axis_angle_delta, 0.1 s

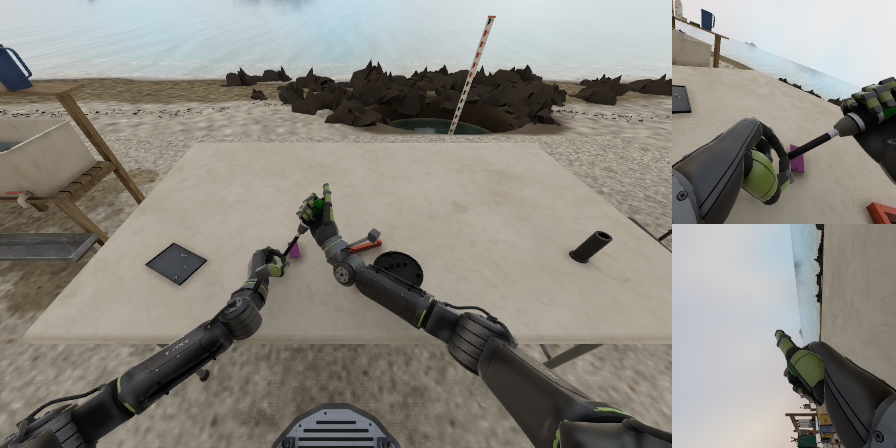R 574 91 212, 18 69 70, 97 1 -25, 0, tips 65 95 80, 22 45 80, 5 35 69, -11 32 67, -29 47 75. L 510 145 42, 64 -56 -52, -71 -69 -14, 0, tips 19 -41 105, 19 -54 107, 7 -45 63, -10 -43 56, -22 -42 51. Base. Head 0 45. Camera 104 1 585, 71 0 -71, 0 -100 0

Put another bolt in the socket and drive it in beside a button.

right position: 0.0 0.0 0.2; rotation: -0.67 0.50 0.54 0.2; thumb: -0.1 0.0 0.0; index: 0.0 0.1 0.0; middle: 0.0 0.0 -0.1; ring: 0.0 0.1 -0.1; little: 0.0 0.0 -0.1
left position: 0.0 0.0 0.0; thumb: 0.0 -0.5 -0.2; index: 0.1 0.5 -0.3; middle: 0.0 0.0 0.0; ring: 0.0 0.0 0.0; little: 0.0 0.0 0.0
base: 0.0 0.0 0.0
